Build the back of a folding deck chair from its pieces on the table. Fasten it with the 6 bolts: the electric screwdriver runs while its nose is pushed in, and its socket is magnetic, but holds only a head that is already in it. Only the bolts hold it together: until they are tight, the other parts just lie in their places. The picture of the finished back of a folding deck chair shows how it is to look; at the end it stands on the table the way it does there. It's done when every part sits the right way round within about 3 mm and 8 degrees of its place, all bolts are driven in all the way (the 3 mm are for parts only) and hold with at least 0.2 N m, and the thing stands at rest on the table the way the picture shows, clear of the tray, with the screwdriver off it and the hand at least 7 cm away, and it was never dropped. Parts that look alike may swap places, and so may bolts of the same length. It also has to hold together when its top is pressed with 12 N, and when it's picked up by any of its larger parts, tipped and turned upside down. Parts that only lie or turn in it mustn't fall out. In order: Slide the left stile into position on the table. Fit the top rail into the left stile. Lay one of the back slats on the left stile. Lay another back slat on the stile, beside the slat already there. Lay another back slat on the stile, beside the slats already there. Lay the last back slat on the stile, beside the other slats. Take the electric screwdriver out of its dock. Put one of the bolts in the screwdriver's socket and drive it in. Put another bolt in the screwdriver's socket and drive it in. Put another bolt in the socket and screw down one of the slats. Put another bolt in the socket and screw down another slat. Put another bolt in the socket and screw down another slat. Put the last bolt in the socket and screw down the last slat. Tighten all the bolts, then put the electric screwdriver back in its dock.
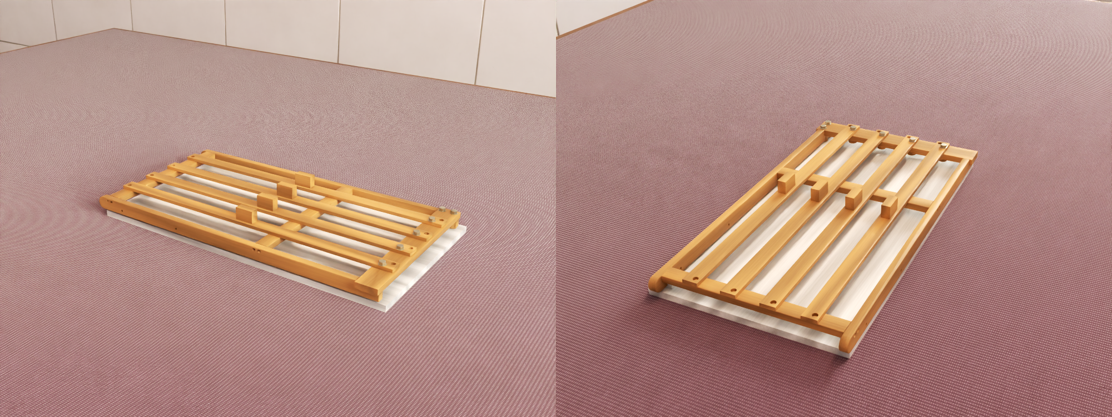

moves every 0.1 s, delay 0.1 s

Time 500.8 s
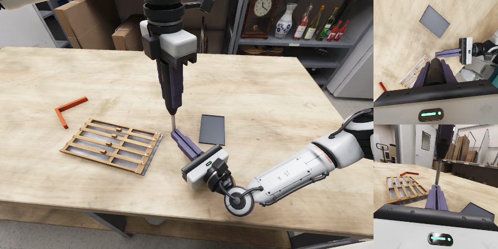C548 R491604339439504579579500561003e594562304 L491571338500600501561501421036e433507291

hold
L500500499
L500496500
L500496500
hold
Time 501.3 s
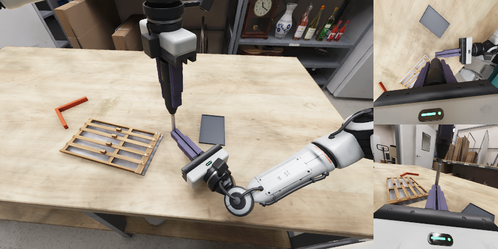C548 R491603339439503579579500561003e594562304 L491571338500600500561500421036e433507291

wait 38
R500500500500500500515
R500500500500500500509
hold
hold
hold
hold
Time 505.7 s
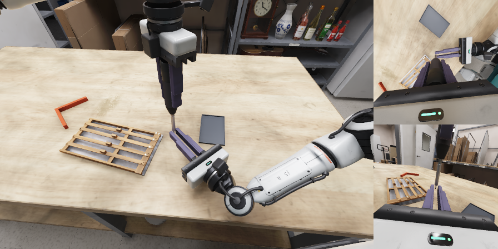C548 R491603339439503579579500561012e594562304 L491571338500600500561500421036e433507291

R500500499 L501497500
R501500498 L501495500
R502501497 L500492500
R503502495 L500490500
R504502492500500499497 L497490498
R504501486499500499509 L491494496
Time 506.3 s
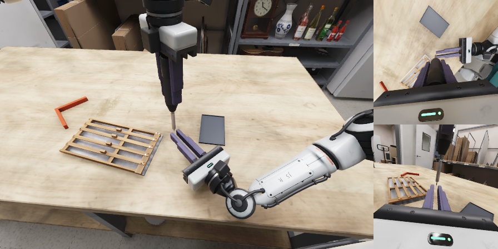C548 R492604337439503579579500561012e595563304 L491568338500600500561500421036e433506291

R497502481496501497500 L484500492e482495495
R483505479492501494500 L479506486
R473507478490500492500 L475509481
R470507477489500491497 L473510480
R471507477488500491500 L474510480
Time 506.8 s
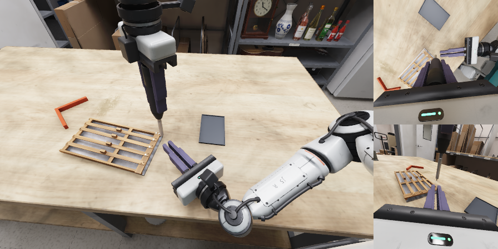C548 R483606325441522578580500560007e585566306 L480571330500600501561501421036e418506287

R471507477488500492500e462503509 L475510480e471500488
R471507477489500492500 L476511481
R471506477489500491497 L479511484
R472506479489499492500 L484512488
R473507484490499493500 L490514492
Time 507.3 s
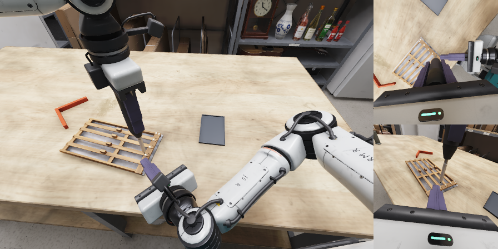C548 R467610313447546571580500560000e564569309 L468578321500600500561500421036e404508281

R476508493493500495500 L494514496
R480508507496500497500 L496512497
R487509513499500499497 L497509497
R494509508 L498505498
R498509501 L499502499
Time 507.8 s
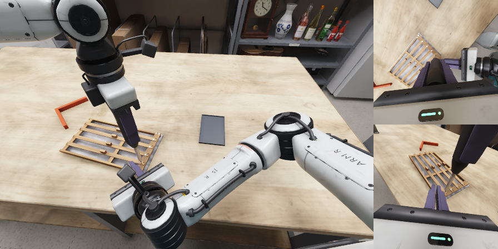C548 R458615315450554567580500560005e556570308 L465585320500600500561500421036e402511280

R500508500500500500509
R501506500
R500503500
R500503500
R500503500499500500497
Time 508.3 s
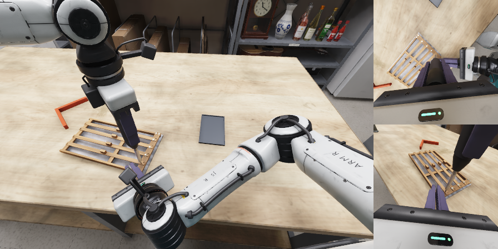C548 R457617315449553568580500560004e556571308 L465585320500600500561500421036e401511281

hold
hold
R501503500500500499509
hold
R501504500499500500500
hold
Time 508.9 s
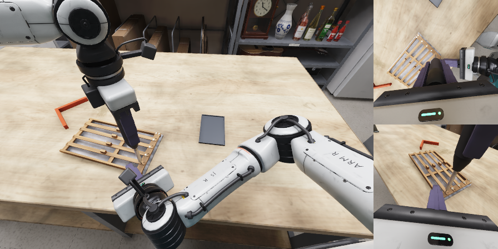C548 R457617315449553568580500560000e556571308 L465585320500600500561500421036e401511281

hold
R502504500499500499497
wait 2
R501504500499500499509 L500499500
R501504500499500499497
hold
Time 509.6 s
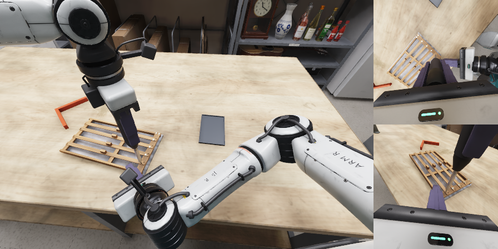C548 R457617315448553567579500561000e556571308 L465585319500600500561500421036e401511281

hold
hold
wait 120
L500500501
L500501501
L500502500
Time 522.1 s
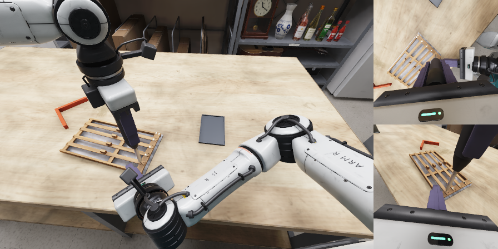C548 R457617315448553567579500561000e556571308 L465585320500600500561500421036e402511281

hold
L500500500
hold
L500500501
L499499501
L498499500e500497499
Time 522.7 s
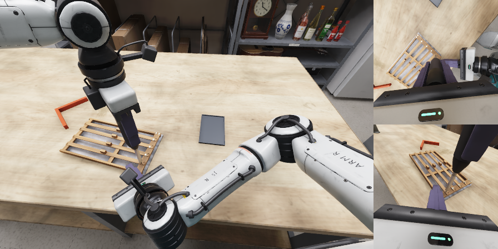C548 R457617315448553567579500561000e556571308 L465586320500600500561500421036e402512281

hold
L500499499
L501500499
L501501500
L500500501
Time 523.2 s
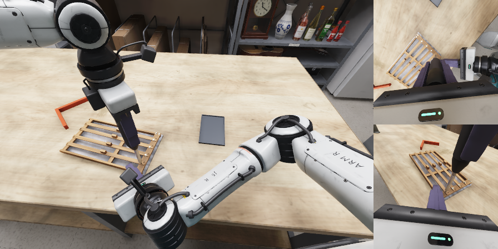C548 R457617315448553567579500561000e556571308 L465587319500600500561500421036e401512281

hold
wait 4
L500499500
L500500500
L500501500
L500502501
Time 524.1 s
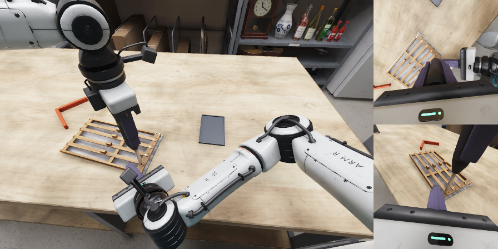C548 R457617315448553567579500561000e556571308 L465587320500600500561500421036e401512281

L500502500
L500502499
L500502499
L500502499
hold
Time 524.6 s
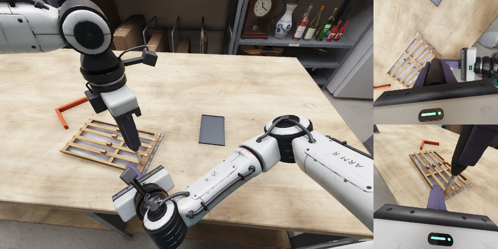C548 R457617315448553567579500561000e556571308 L465588320500600500561500421036e401512281

L499502500
L499502500
L499502499
L499502499
hold
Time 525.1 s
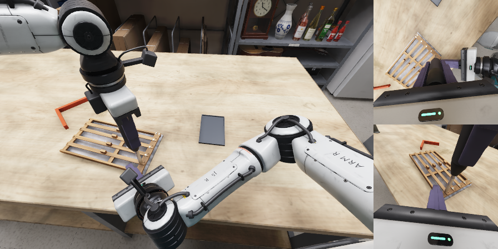C548 R457617315448553567579500561000e556571308 L465589319500600501561501421036e401512281

L500503500
L500503501
hold
hold
L499503499
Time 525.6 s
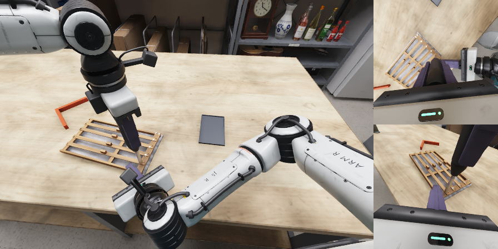C548 R457617315448553567579500561000e556571308 L465589320500600500561500421036e401513281

hold
hold
hold
hold
L500503500
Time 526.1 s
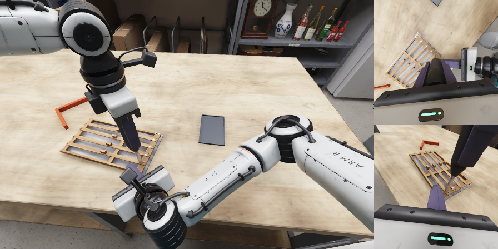C548 R457617315448553567579500561000e556571308 L465589320500600501561500421036e401513281

hold
hold
hold
hold
hold
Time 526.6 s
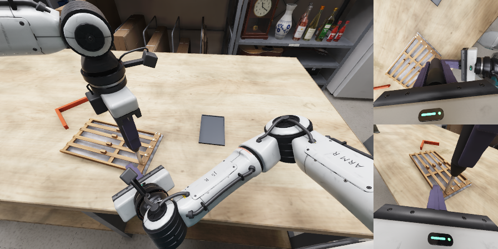C548 R457617315448553567579500561000e556571308 L465589320500600500561500421036e401513281

L499503500
hold
hold
hold
L500503500
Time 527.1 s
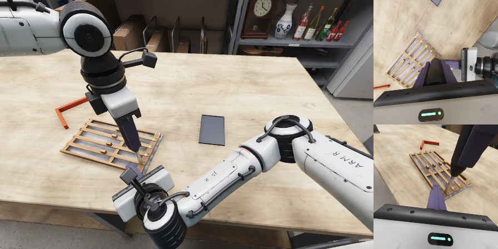C548 R457617315448553567579500561000e556571308 L465589320500600500561500421036e401513281

hold
hold
L499503500
hold
hold
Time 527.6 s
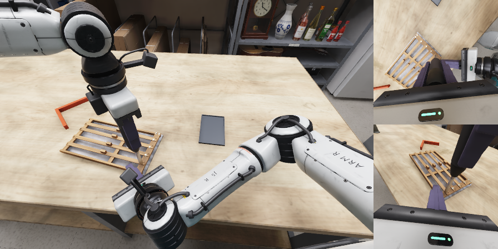C548 R457617315448553567579500561000e556571308 L465590320500600500561500421036e401513281

L500503500
hold
hold
L499503499
hold
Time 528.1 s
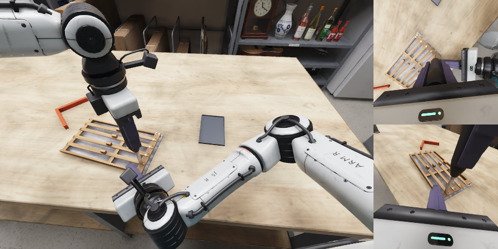C548 R457617315448553567579500561000e556571308 L465590320500600501561501421036e401513281

hold
hold
L500503500
hold
hold
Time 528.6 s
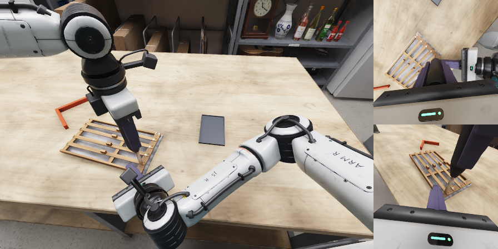C548 R457617315448553567579500561000e556571308 L465590320500600501561501421036e401513281

L499503500
hold
hold
L500503500
hold
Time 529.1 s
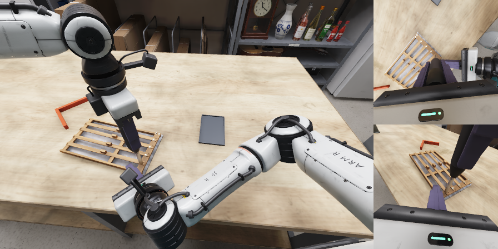C548 R457617315448553567579500561000e556571308 L465590320500600500561500421036e401513281

hold
hold
hold
L500503499
hold
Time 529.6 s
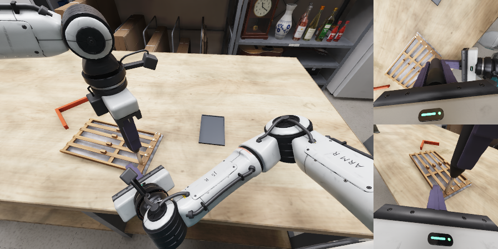C548 R457617315448553567579500561000e556571308 L465590320500600501561501421036e401513281

hold
L499503500
hold
hold
hold
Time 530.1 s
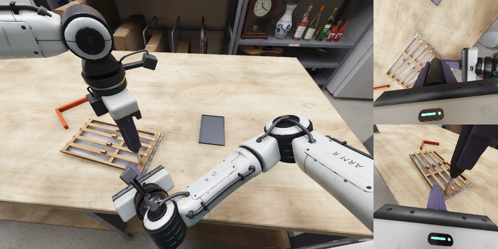C548 R457617315448553567579500561000e556571308 L465590320500600501561500421036e401513281

hold
hold
hold
hold
hold
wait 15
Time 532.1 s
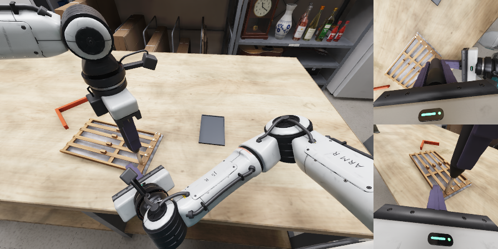C548 R457617315448553567579500561000e556571308 L465590320500600501561500421036e401513281

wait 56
L500502500
L500499500
L500497500
L499493500
L499488500
L500480500e502489497
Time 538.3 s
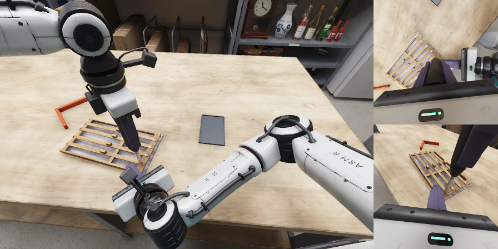C548 R457617315448553567579500561000e556571308 L465587319500600500561500421036e401512281

L501476500
L497473499
L491472497
R501501500 L482475494
R501498500 L471480489e479493479
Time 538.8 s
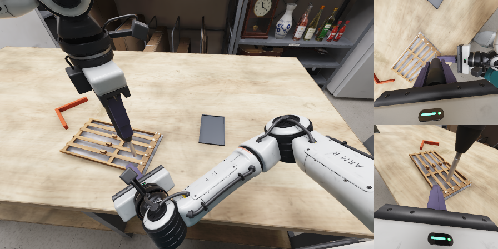C548 R457617315449553567579500561000e556571308 L461574318500600500561500421036e398507276

R502491502 L463485486
R503482503500500500514 L459488485
R510477509500500500510 L458488485
R518474517500500500520 L457488485e474503469
R524474522498502501500 L460489486
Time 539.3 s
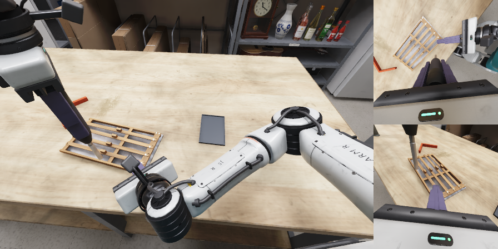C548 R462608319449554567579500561004e562564311 L439567310500600500561500421036e383508260

R527476525496505503526 L464490487
R528483525490511507500 L473492490
R528491524483518511514 L483494494
R527498522477524514500 L491497497
R526502521473528517509
